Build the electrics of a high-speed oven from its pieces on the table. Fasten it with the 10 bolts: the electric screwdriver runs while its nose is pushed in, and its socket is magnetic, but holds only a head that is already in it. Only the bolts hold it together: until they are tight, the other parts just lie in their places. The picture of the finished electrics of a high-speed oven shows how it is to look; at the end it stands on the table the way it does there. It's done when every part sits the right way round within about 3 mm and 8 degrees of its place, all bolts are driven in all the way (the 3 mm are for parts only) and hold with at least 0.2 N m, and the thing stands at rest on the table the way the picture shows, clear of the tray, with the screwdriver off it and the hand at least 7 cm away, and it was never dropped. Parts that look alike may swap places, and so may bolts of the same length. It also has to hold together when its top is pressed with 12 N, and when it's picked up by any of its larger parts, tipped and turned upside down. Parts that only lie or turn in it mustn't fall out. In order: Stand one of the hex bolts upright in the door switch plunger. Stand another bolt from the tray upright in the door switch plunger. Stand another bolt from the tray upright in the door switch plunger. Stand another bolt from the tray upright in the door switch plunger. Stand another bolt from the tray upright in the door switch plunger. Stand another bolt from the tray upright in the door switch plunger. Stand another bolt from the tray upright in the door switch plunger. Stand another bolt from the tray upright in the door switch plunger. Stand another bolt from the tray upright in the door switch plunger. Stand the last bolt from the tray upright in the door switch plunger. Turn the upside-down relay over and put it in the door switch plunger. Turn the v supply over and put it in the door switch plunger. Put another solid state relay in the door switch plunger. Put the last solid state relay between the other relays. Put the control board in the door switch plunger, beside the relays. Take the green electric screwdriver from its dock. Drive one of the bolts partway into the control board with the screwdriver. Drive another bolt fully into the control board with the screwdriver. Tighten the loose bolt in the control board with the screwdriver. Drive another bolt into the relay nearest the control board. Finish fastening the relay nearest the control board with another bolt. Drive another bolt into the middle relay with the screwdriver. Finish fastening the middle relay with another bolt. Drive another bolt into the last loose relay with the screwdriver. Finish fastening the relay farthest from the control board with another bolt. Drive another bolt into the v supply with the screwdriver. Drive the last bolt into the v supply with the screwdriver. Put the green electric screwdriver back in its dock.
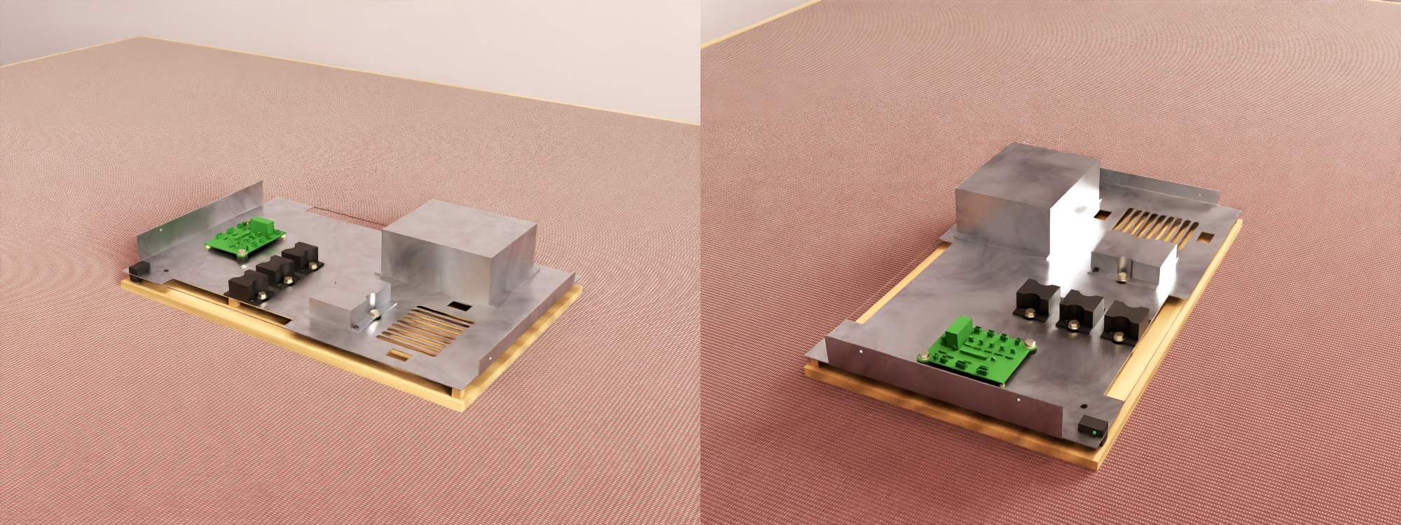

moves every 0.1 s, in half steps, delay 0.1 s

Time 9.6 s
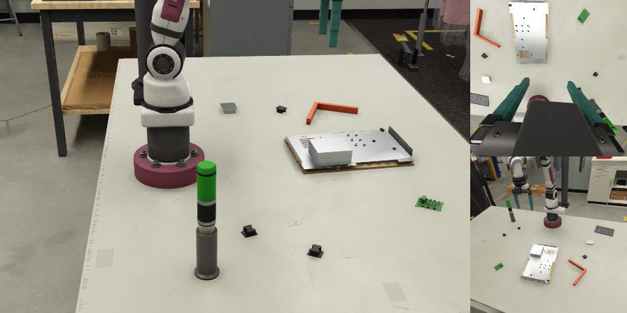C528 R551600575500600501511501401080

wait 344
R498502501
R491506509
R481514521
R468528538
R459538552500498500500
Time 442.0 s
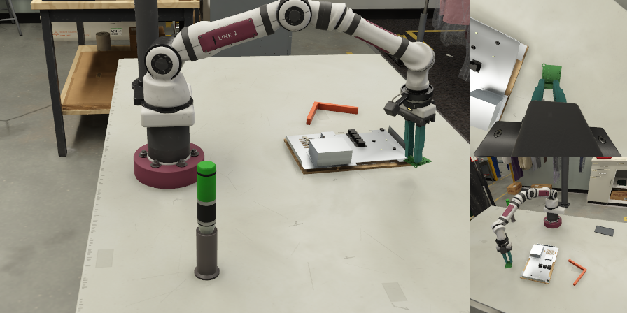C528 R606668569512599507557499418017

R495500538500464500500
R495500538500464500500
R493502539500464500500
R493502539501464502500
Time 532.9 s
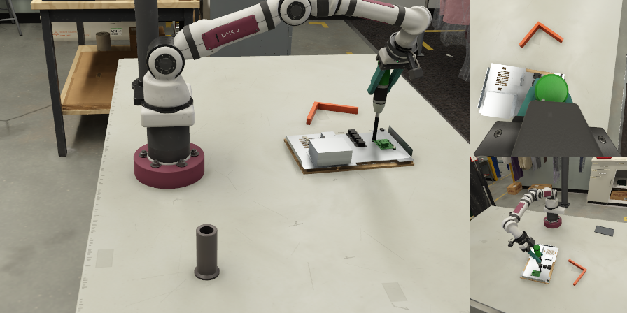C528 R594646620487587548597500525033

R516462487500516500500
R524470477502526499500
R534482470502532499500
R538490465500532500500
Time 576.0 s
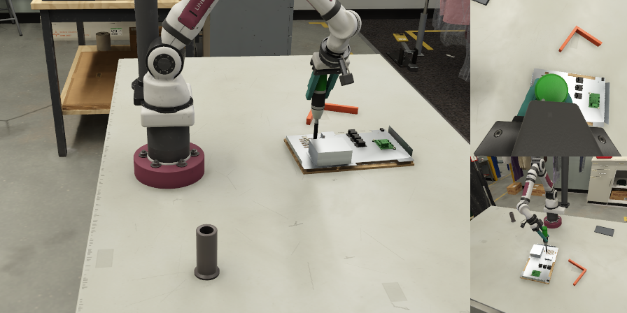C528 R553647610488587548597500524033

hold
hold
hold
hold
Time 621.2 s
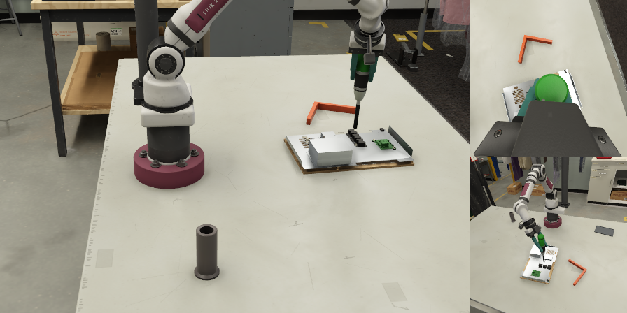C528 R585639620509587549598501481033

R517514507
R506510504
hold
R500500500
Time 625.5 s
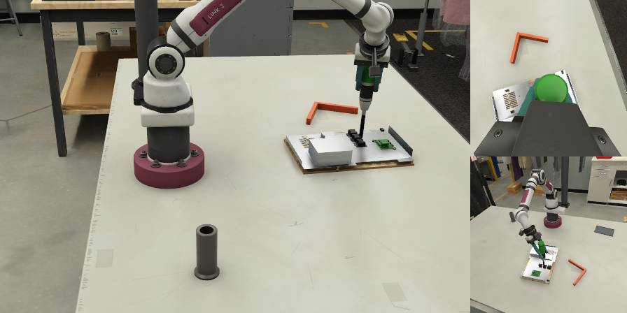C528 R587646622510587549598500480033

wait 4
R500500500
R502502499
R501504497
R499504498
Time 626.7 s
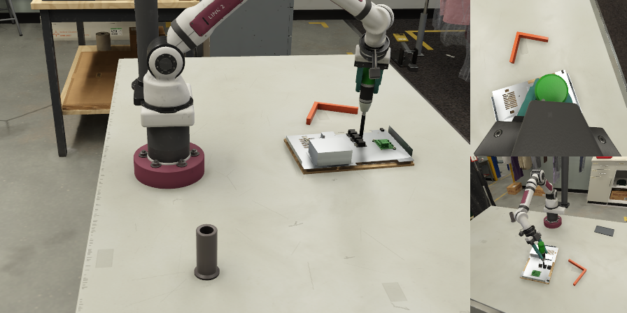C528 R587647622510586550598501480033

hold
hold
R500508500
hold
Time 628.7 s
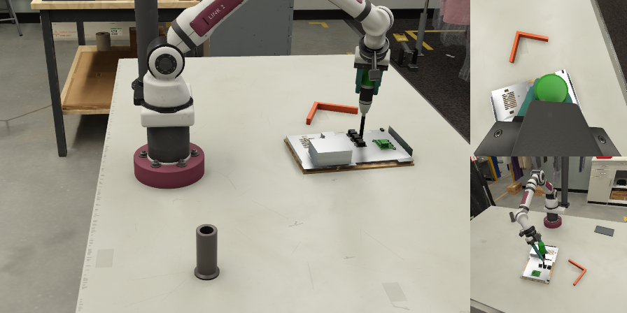C528 R587648621510586550598500480033

hold
hold
hold
hold
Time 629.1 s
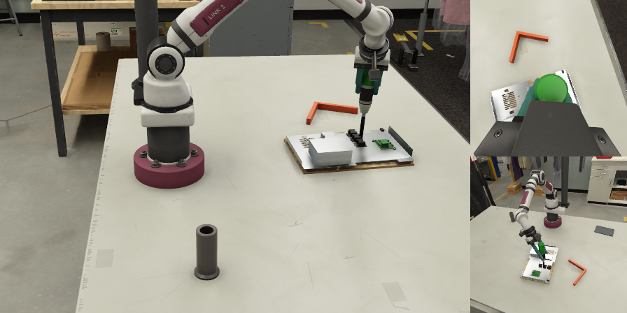C528 R587648621510586550598500480033

hold
hold
hold
hold
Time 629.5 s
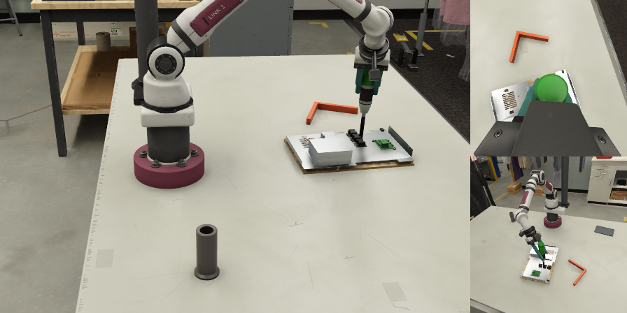C528 R587648621509586550598500481033

hold
hold
hold
hold
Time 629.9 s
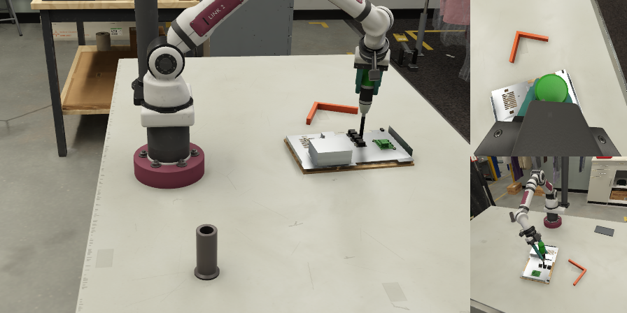C528 R587648621510586550598500480033

hold
hold
hold
hold
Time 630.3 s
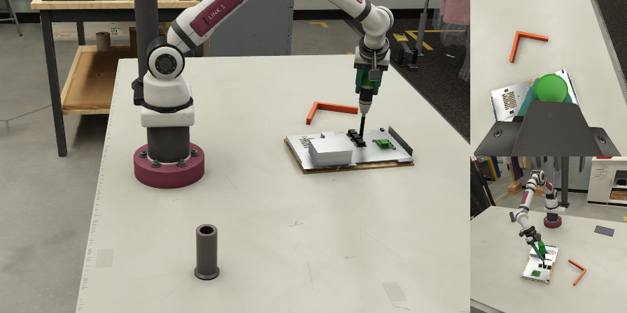C528 R587648621510586550598500480033

R500500500
R500490500
R500480500
R493468499
R478460496500496500500
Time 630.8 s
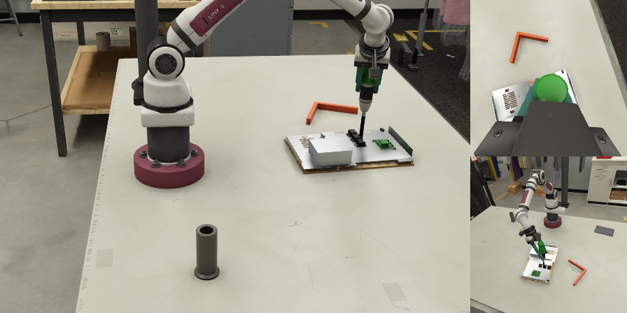C528 R586644621510586549598500480033

R454468489500490500500
R429480484499486503500
R411488480499484503500
R400492479501482502500
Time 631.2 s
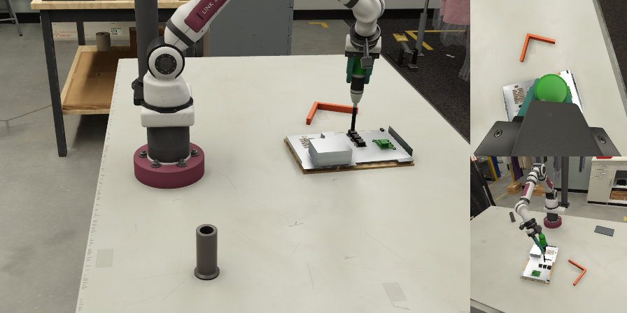C528 R575639619507587550599500487033

R403498481499482503500
R413504483499484503500
R430508486499486503500
R453514490
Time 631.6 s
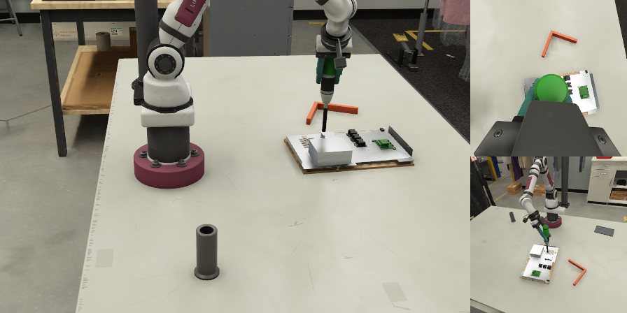C528 R556639615502586550600499498033

R472516494499496503500
R487514497
R497508499
hold
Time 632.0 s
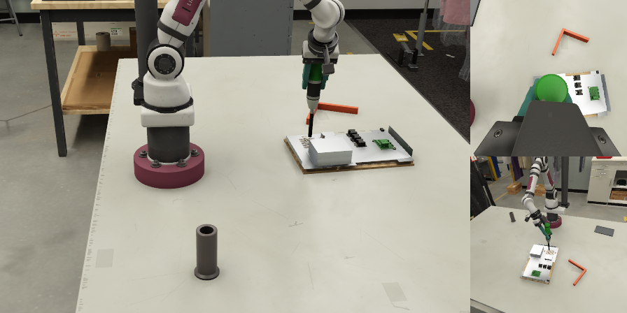C528 R551643614499587550600500501033

hold
R499498498
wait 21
R500500500
R500506500500502500500
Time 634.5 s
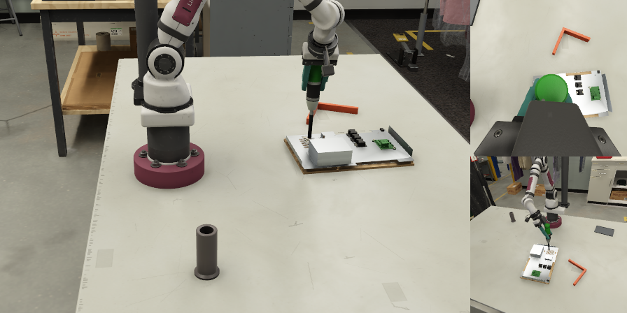C528 R551643614499587550600500501033

R501512502500504500500
R503514501500506500500
R504510498
R504504498
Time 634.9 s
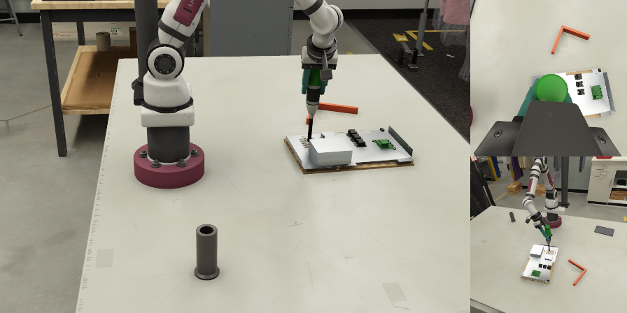C528 R551646614501587550600501498033

R502502499
R496502497
R495500498
R500500504
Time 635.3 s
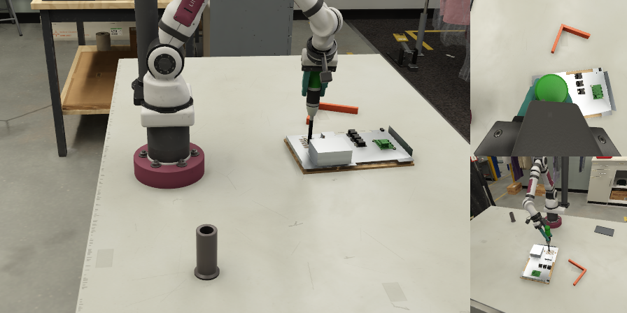C528 R551647614501587550600500498033

hold
R496500502
R495498498500494500500
R498498496500482500500
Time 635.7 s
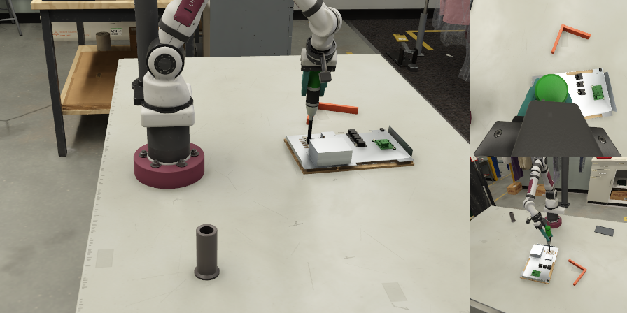C528 R550647614499587550600500502033

R501500497500470500500
R497500499500466500500
R495498498500466500500
R496500500500466500500
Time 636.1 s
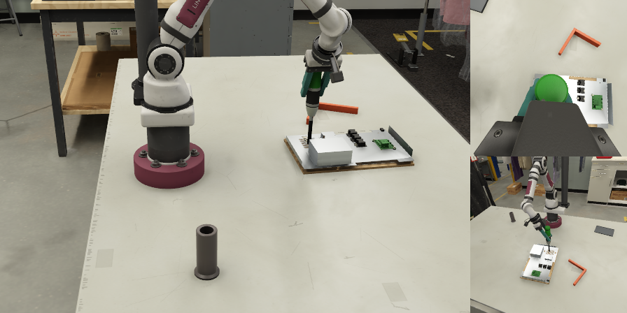C528 R550647614488587548597500523033

R496500500500474500500
R497500499500488500500
R500498500502496499500
hold
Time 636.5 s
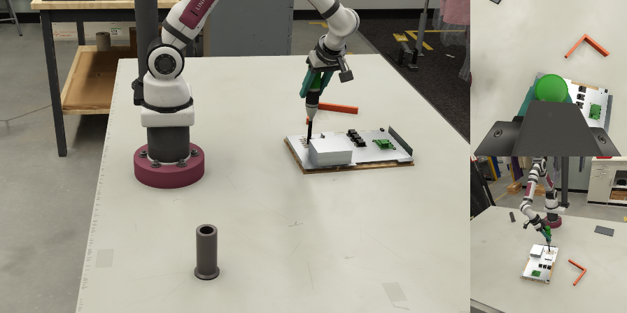C528 R549647614482586547594500535033

hold
hold
hold
hold
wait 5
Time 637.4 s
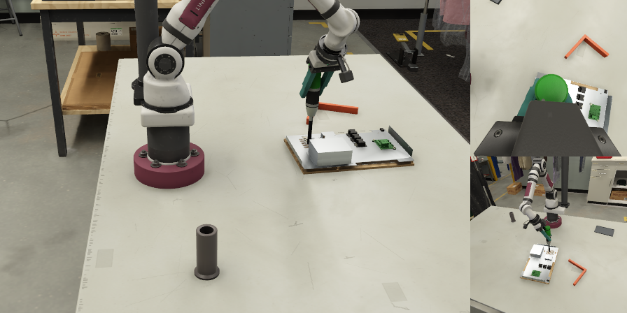C528 R549647614482586547594500535033

hold
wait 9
R500494500
R500488500
R500480500
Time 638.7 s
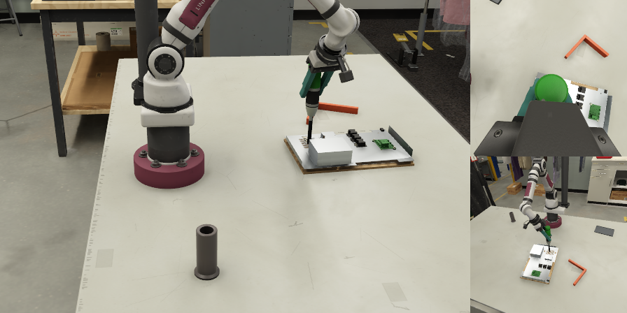C528 R549647614482586547594500535033

R503474501
R515470504
R530468505
R548476512
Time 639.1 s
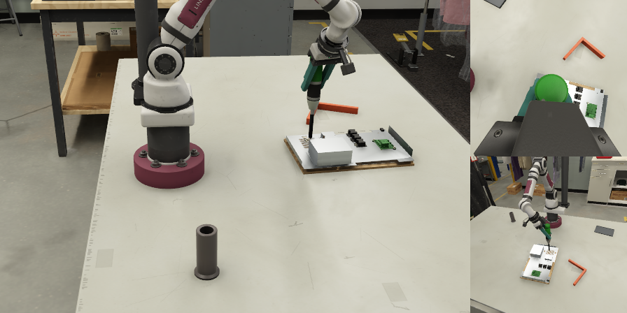C528 R552641614482587547594500535033

R566486516
R576492518
R579492519
R573496517
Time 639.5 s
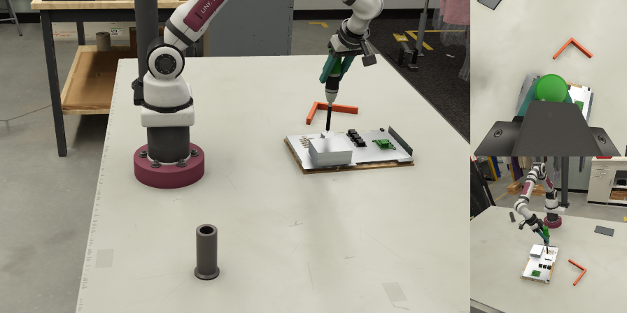C528 R566638618481586547593501536033

R564504515
R546512511
R528514506
R514512502
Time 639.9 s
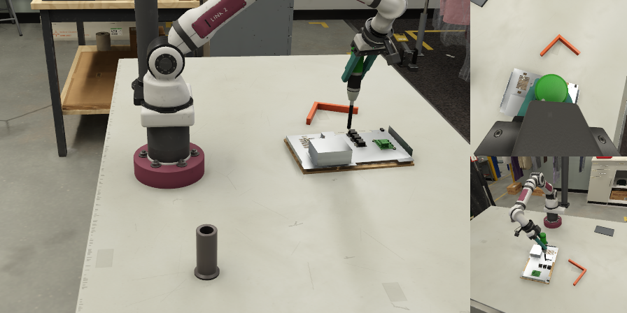C528 R577639621482586547593501536033

R506510499
hold
hold
hold
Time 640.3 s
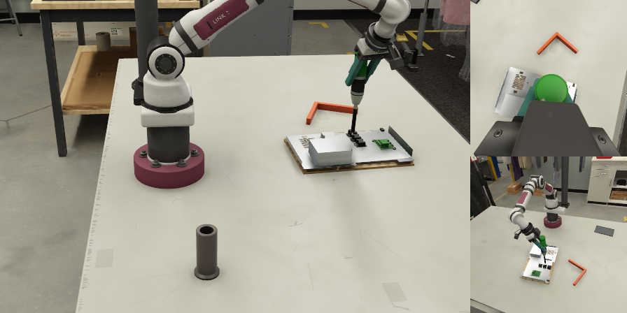C528 R579641621482586547594500535033

hold
hold
hold
hold
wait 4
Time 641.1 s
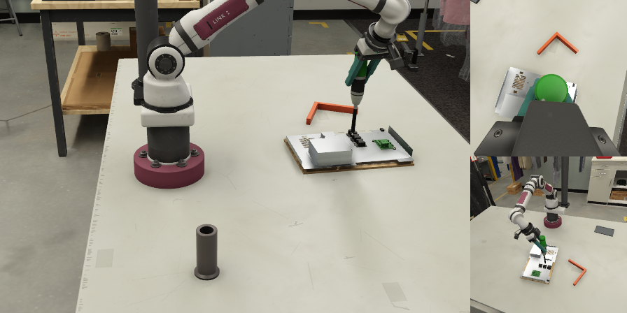C528 R579641621482586547594500535033

hold
hold
hold
hold
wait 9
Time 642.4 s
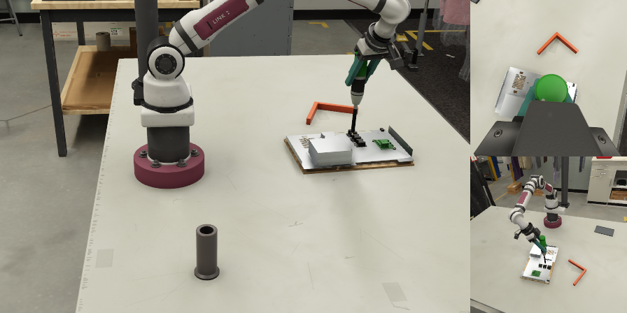C528 R579641621482586547594500535033

hold
hold
hold
hold
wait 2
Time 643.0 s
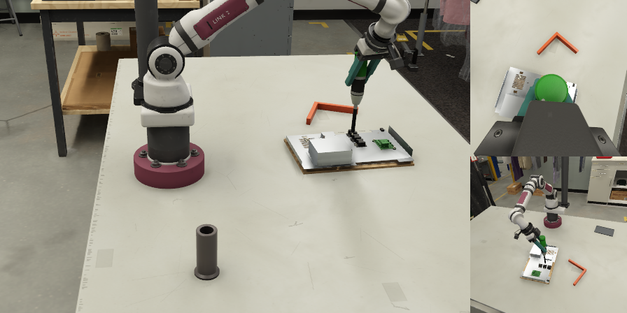C528 R579641621482586547594500535033

hold
R500500500
R499504498
R499508498
R502512499
R502512499
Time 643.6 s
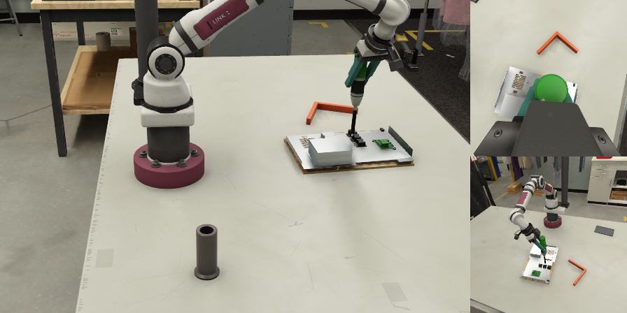C528 R579643620482586547594500535033

R499508498
R499506498
R502504499
R502502499
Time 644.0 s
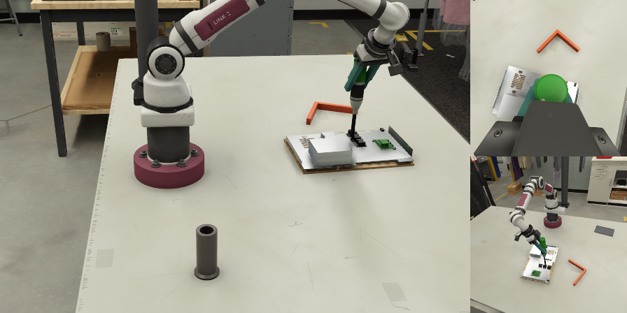C528 R579645620482586547594500535033

R500504500
hold
hold
hold
